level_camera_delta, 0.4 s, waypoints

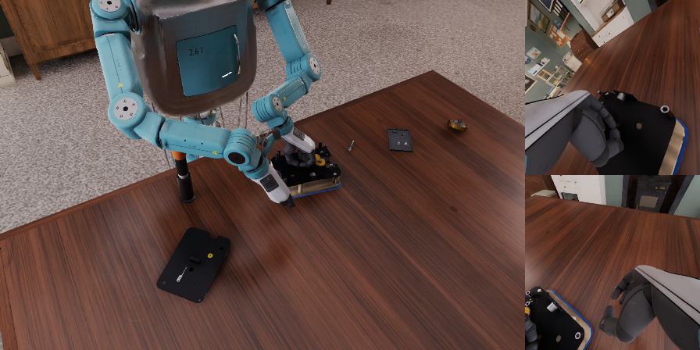R 67 829 749, 28 77 58, 45 42 -79, 7, tips 18 31 107, 18 62 108, 7 44 74. L 119 884 898, 0 100 0, -99 0 14, 0, tips 17 -36 107, 19 -53 108, 7 -43 68. Base. Camera 1698, 0 72 70, 100 0 0

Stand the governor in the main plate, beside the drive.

R500500500500500500501i500500500m500500500 L500500500500500500508t500506500i499491500m500500501 B500500500
